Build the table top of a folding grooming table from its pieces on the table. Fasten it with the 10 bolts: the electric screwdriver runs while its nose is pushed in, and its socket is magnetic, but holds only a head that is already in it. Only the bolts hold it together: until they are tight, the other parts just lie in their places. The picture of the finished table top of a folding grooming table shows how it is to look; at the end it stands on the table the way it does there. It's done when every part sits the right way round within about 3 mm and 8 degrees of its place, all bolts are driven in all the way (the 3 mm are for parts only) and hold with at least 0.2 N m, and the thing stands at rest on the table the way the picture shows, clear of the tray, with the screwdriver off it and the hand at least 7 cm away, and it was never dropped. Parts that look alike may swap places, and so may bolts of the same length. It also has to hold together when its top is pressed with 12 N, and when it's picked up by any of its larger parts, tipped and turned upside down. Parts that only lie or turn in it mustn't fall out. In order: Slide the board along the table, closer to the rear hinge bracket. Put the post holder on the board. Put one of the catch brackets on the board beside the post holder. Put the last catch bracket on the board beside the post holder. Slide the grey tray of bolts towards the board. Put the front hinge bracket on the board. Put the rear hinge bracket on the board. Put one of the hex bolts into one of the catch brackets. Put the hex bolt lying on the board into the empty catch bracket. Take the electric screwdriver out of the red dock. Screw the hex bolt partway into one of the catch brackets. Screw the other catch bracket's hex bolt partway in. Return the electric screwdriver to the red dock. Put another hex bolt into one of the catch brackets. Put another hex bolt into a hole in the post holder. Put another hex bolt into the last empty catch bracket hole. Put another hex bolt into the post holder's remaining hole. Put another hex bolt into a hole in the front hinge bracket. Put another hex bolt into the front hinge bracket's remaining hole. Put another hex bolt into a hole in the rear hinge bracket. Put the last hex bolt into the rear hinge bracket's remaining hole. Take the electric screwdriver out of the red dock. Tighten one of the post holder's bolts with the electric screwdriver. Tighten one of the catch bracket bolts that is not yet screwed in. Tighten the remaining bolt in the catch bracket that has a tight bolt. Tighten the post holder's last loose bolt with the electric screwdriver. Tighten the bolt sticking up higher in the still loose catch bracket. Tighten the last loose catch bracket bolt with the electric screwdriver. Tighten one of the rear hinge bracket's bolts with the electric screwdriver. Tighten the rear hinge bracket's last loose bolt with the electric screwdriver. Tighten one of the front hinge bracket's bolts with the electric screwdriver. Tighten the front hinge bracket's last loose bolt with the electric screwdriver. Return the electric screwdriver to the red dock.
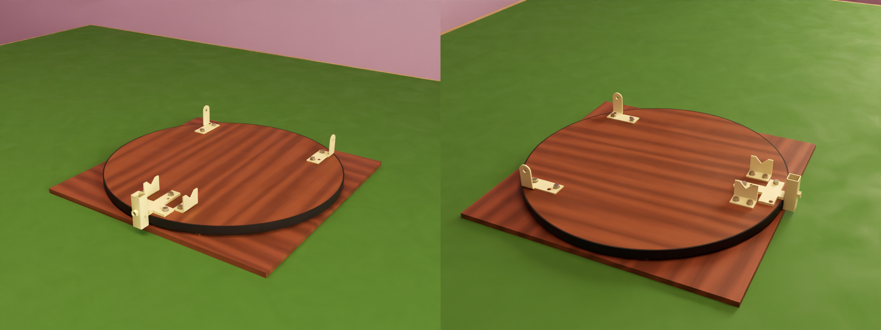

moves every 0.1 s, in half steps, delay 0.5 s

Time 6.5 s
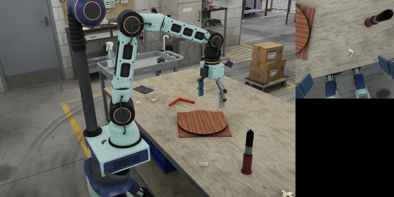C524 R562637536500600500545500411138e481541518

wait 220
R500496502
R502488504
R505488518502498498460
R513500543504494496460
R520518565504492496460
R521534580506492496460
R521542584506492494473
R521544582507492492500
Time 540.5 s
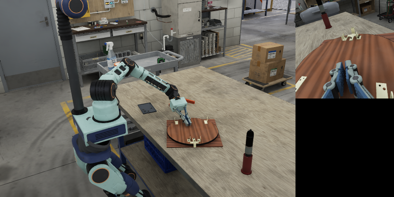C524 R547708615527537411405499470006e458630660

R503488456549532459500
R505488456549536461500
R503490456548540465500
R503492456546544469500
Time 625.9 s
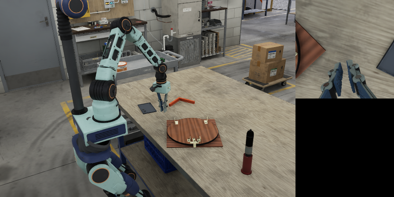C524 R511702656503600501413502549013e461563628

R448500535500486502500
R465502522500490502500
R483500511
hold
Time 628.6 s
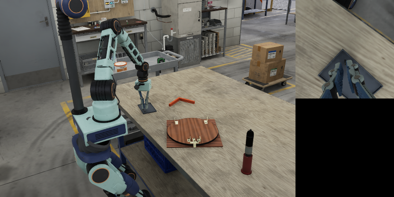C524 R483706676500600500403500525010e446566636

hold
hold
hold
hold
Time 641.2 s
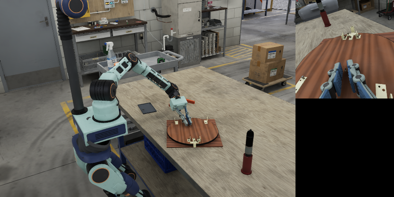C524 R547707615527538412405499470014e463621658

hold
hold
hold
hold
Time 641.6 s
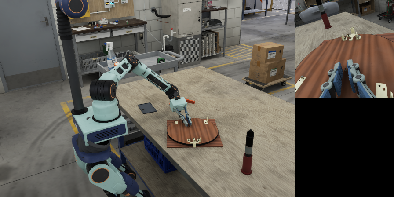C524 R547708615527537411404499470014e463624659

hold
hold
hold
hold
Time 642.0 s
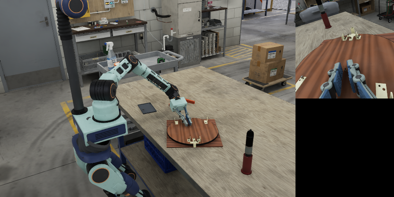C524 R547708615527537411404499470014e463624659

hold
hold
hold
hold
hold
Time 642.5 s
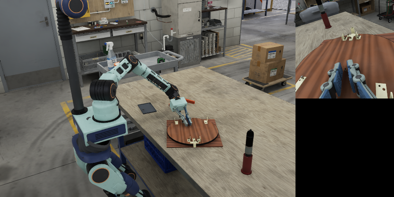C524 R547708615527537411404499470014e463624659

hold
hold
hold
hold
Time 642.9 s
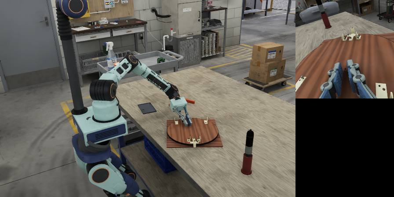C524 R547708615527537411404499470014e463624659

hold
hold
hold
hold
hold
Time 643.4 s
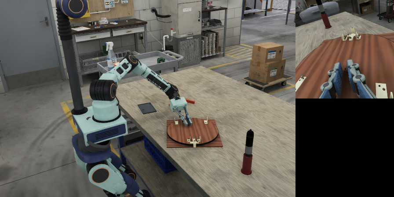C524 R547708615527537411404499470014e463624659

hold
hold
hold
hold
R502502498
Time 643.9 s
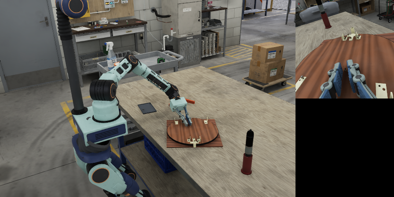C524 R547708615527537411404499470014e463624659

hold
hold
hold
hold
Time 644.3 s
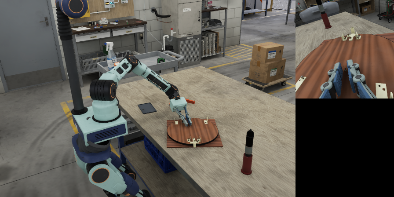C524 R547708615527537411404499470014e463624659

hold
hold
hold
hold
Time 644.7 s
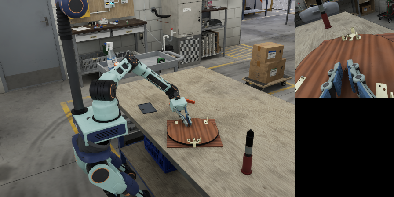C524 R547708615527537411404499470014e464624659

hold
hold
hold
hold
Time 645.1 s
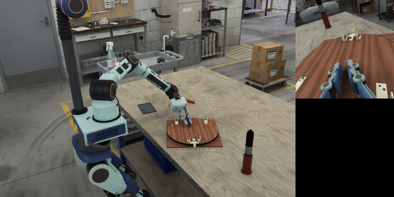C524 R547708615527537411404499470014e464624659

hold
hold
hold
hold
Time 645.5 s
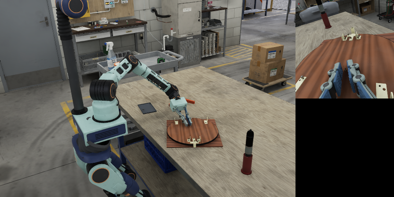C524 R547708615527537411404499470014e464624659

hold
hold
hold
hold
hold
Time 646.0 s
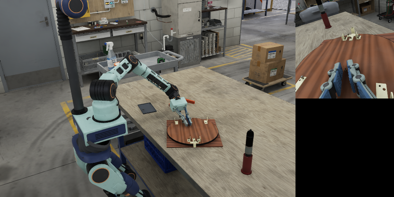C524 R547708615527537411404499470014e464624659

hold
hold
hold
hold
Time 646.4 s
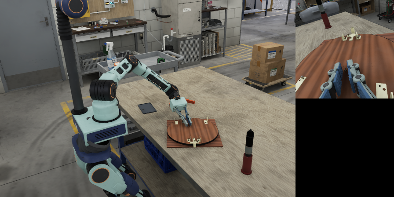C524 R547708615527537411404499470014e464624659

hold
hold
hold
hold
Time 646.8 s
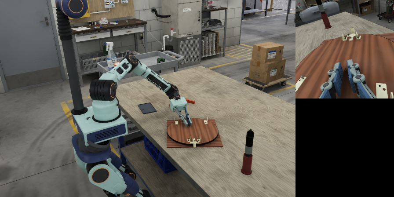C524 R547708615527537411404499470014e464624659

hold
R502500498
hold
hold
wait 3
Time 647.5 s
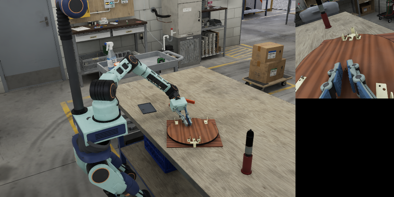C524 R547708615527537411404499470014e464624659

hold
hold
hold
hold
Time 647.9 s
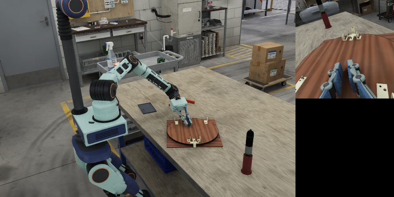C524 R547708615527537411404499470014e464624658

hold
hold
hold
R500500500500500500486
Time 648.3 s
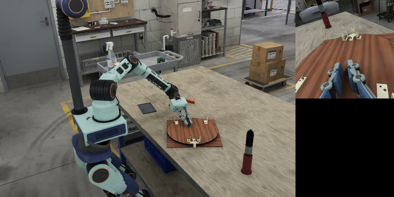C524 R547708615527537411404499470014e464624658

hold
hold
hold
hold
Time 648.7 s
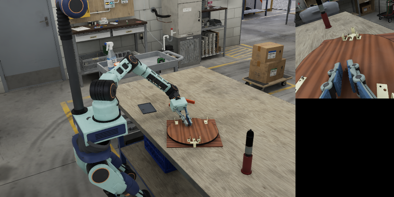C524 R547708615527537411404499470014e464624658

hold
hold
hold
hold
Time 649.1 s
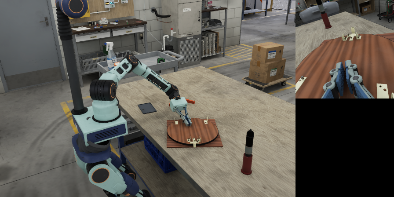C524 R547708615527537411404499470006e464624658

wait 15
R502494500504500496500
R506486502511504493500
R512482505527512484500
R520482507544520473500
R525484510552526467500
R527486512554530469500
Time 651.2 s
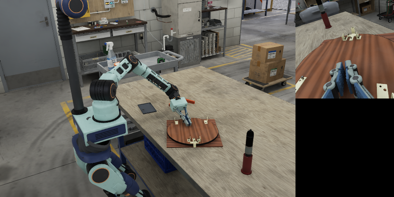C524 R547708615527537411404499470006e464624658

R527490512556534472500
R527490510556538472500
R528492508556542476500
R527492510555544480500
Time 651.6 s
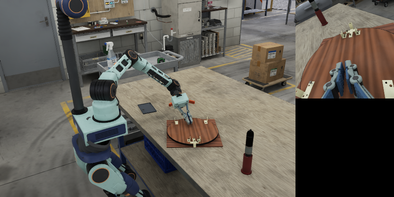C524 R550704616526551418403517480006e464614657

R527494510553544483500e546434441
R528494508553548485500
R528494508553550491500
R527494510550550497500
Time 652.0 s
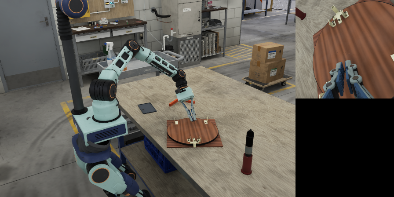C524 R556702618522575438409539516006e469599651

R528496508546550501500
R526496508544546503500
R518498505534534502500
R510498503520522503500
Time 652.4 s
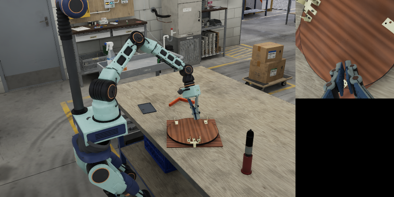C524 R562701621516592465428535560006e478585639

R504500502510512503500
hold
hold
hold
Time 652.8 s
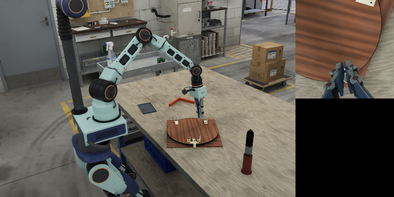C524 R568699622509599495457509590006e489579625

hold
hold
hold
hold
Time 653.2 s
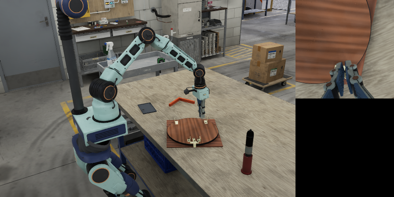C524 R570699623508600503467499594006e492578621

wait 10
R502502502
R508506505
R514510505
R516516505
R512520503
R508520503
R502518500
R500512500
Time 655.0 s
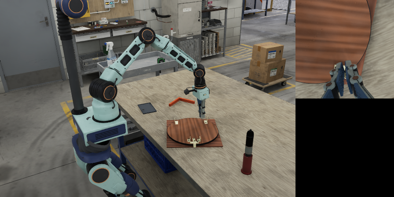C524 R570700623508600503467500594006e492578621

R500508500
R500506500
R500504500
R500502500
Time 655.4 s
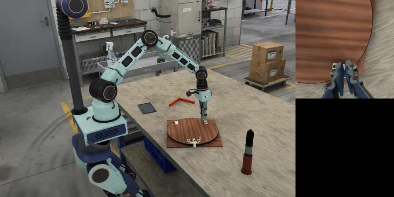C524 R573704624508600503467500594006e495582622

hold
hold
hold
hold
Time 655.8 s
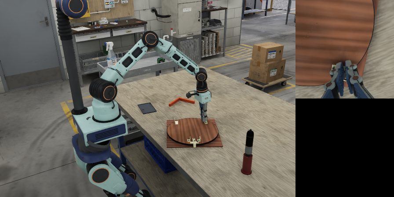C524 R573706624508600503467500594006e496583622

hold
hold
hold
hold
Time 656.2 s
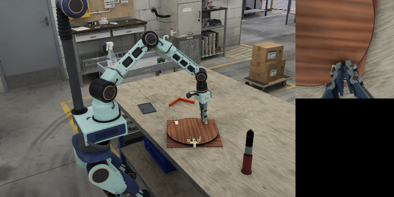C524 R573706624508600503467500594006e496583622

hold
hold
hold
hold
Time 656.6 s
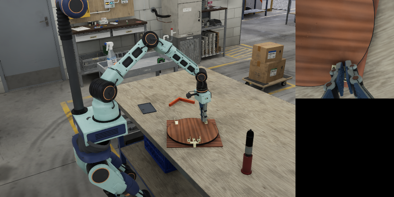C524 R573706624508600503467500594006e496583622

hold
hold
hold
hold
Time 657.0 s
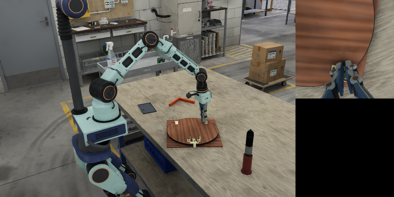C524 R573706624508600503467500594006e496583622

hold
hold
hold
hold
